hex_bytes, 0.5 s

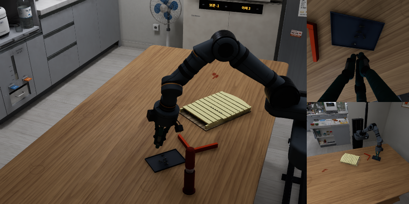R 3 882 1214, -18 97 15, -20 12 -97, 10. Base. Camera 945, -1 49 87, 100 2 0

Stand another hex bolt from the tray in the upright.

A4F2FA7D57BA8C58D4EEF800800800
